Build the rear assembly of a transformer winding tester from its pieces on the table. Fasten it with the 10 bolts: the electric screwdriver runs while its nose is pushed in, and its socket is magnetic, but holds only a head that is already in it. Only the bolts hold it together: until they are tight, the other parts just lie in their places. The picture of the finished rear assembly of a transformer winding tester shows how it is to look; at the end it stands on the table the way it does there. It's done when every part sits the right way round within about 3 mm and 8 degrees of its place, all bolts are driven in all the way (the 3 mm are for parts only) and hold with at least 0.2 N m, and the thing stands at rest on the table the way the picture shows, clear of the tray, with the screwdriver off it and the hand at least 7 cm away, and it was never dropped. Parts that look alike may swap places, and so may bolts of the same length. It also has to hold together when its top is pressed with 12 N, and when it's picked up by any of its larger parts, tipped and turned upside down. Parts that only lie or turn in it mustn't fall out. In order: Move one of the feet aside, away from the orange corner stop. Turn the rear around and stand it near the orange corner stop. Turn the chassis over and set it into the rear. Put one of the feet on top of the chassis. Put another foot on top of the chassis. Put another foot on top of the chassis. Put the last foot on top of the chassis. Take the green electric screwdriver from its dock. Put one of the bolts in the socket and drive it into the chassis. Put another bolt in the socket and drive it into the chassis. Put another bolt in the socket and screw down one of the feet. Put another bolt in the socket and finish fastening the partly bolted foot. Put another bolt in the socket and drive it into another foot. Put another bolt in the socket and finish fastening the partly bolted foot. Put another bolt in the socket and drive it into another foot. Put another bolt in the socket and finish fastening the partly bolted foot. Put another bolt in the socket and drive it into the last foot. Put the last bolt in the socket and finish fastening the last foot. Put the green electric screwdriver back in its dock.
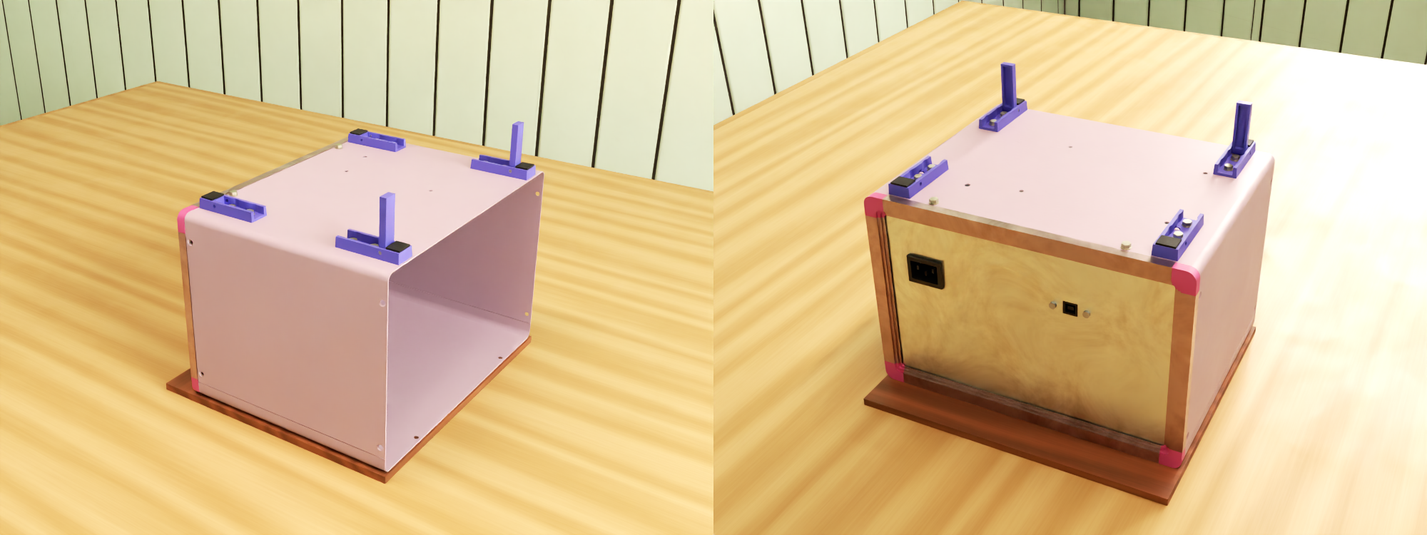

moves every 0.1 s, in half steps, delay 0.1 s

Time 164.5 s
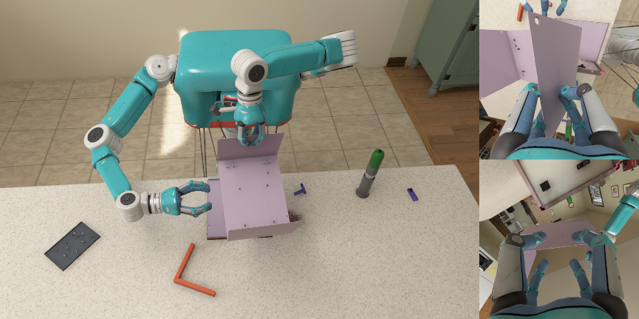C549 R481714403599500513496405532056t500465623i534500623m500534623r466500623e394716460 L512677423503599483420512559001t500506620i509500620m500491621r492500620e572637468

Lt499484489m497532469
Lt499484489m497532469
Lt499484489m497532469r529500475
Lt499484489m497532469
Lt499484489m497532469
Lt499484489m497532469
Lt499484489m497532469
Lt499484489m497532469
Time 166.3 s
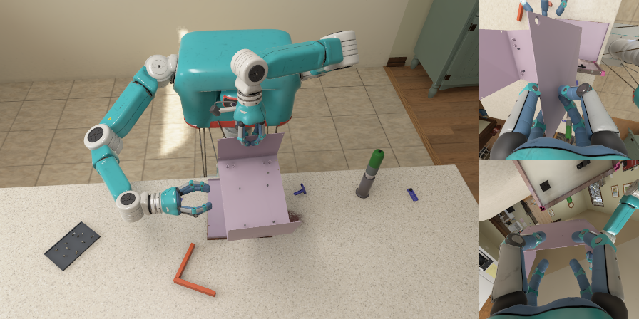C549 R481714403599500513496405532056t500465623i534500623m500534623r466500623e394716460 L512677423503599483420512559001t500506620i509500620m500491621r492500620e572637468

R523484486486500500500e529504483 Lt499485489m497532468
R543480481480500500500e544512477 Lt499485489m497532468
R562482487482500501500e554518478 Lt499485489m497532468e500496506
R574486498487500501500e558524483 Lt499485489m497532468
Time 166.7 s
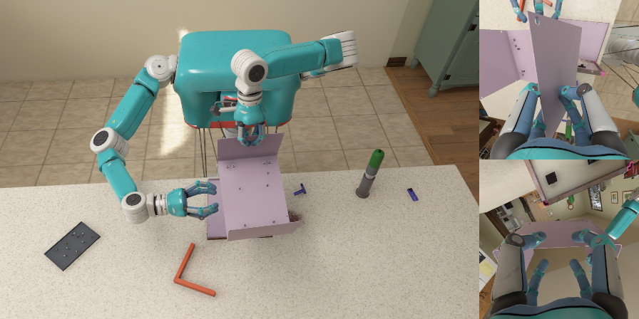C549 R488712400599501513495409542056t500465623i534500623m500534623r466500623e399717457 L512677423503599483420512559001t500506620i509500620m500491621r492500620e572638468

R578490508e557526487 Lt499485489m497532468
R572496511 Lt499485489m497532468
R563498511 Lt499485489m497532468
R551498509t500505500i495500500m500495500r505500500 Lt499485490m497532468
